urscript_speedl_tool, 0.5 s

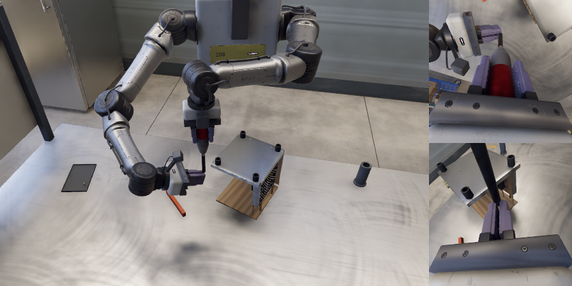R -50 737 723, 91 28 31, 32 0 -95, 3. L -37 579 729, 0 100 -1, 100 0 10, 34. Base. Camera 960, 0 64 77, 100 1 0

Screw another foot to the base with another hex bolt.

speedl(in_tool([-0.018, -0.001, -0.010, 0.00, 0.00, 0.00]), a=5) # right
rq_move(228) # right
speedl(in_tool([0.000, 0.000, 0.000, 0.00, 0.00, 0.00]), a=5) # left
rq_move(255) # left
set_base([0.000, 0.000, 0.000])
